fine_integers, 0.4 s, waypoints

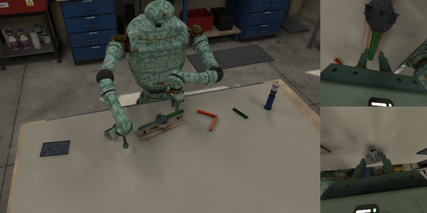R 511 -359 54, -59 -25 -77, 39 -92 0, 45. L 455 6 120, -1 0 -100, -97 -26 1, 29. Base. Camera 1555 -384 1159, -72 20 -66, 26 96 0
51070,-35866,5365,27758,5554,-10121,4548,45506,648,11980,24910,-19091,-162,2929,0,0,0

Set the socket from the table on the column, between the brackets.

48599,-36808,1619,27798,5421,-10030,4548,45507,644,11979,24918,-19103,-194,2929,0,-6,-2
